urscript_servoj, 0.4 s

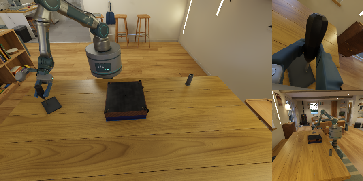R joints 43 50 111 130 48 2, 614 -343 904, 88 -3 -48, 8 -97 21, 31. Torso joints 208. Base. Camera 1224 226 1467, -74 7 -67, 7 100 2
servoj([0.7429, 0.8653, 1.9445, 2.2646, 0.8382, 0.0435])
rq_move(166)
set_torso([0.208])
set_base([0.000, 0.000, 0.0000])

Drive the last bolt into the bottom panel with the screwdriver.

servoj([0.7434, 0.8737, 1.9416, 2.2665, 0.8416, 0.0406])
rq_move(254)
